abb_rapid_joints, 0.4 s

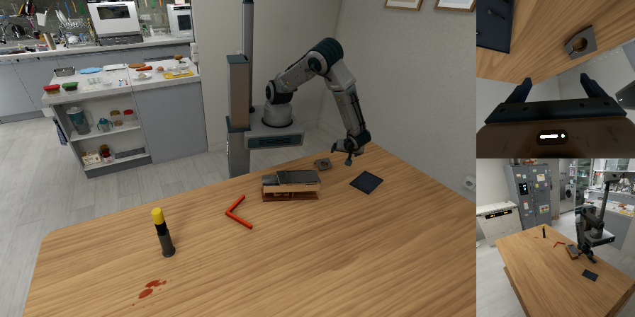R joints 83 48 31 119 14 44 45, 342 -224 124, 22 62 -76, -92 38 4, 99. Torso joints 572. Base. Camera -274 -1138 811, 9 80 -59, 99 -12 -2
MoveAbsJ [82.6,48.0,30.8,119.3,13.8,43.9,45.1], vmax, fine, tool0;
g_MoveTo 99.3;
Set_torso [572.5];
Set_base [0.0,0.0,0.0];

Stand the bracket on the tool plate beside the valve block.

MoveAbsJ [80.3,56.8,27.9,117.5,2.1,51.9,33.2], vmax, fine, tool0;
Set_base [0.2,0.0,0.0];
